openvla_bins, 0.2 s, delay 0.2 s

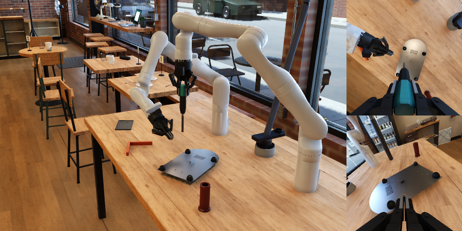R -19 97 1742, 54 68 -50, -84 44 -32, 2. L 44 -110 1582, 0 94 35, 94 12 -33, 27. Camera 1576, 0 -94 -35

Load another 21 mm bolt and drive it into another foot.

138 133 115 108 116 136 0 128 128 128 128 128 128 52
